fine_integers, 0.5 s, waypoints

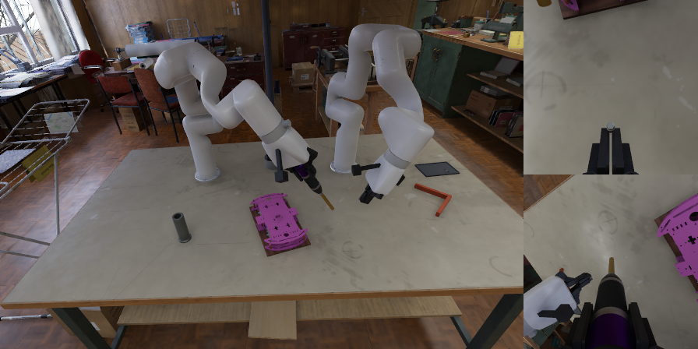R 514 88 293, -8 51 -86, -36 -81 -45, 31. L 446 306 131, -4 -41 -91, -100 -1 5, 2. Camera 1165 10 724, -83 -6 -55, -2 100 -8
51394,8766,29260,-25764,4592,2363,3112,44620,30621,13083,19847,-19542,3793,192

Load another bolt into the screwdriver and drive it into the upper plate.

51408,8741,29351,-25737,4590,2366,0,49188,22385,12022,21116,-18380,5267,0
